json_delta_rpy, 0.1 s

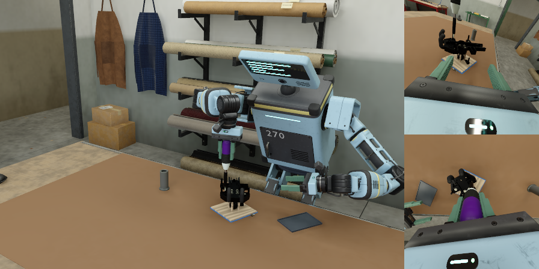R 593 -57 257, 2 1 -100, 26 -97 0, 34. L 466 151 148, 17 -97 -18, -98 -17 0, 80. Base. Camera 1863 639 822, -80 -51 -31, -54 84 2

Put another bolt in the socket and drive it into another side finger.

{"right": {"position": {"x": -0.1, "y": 0.1, "z": -2.0}, "grip": 0.00}}
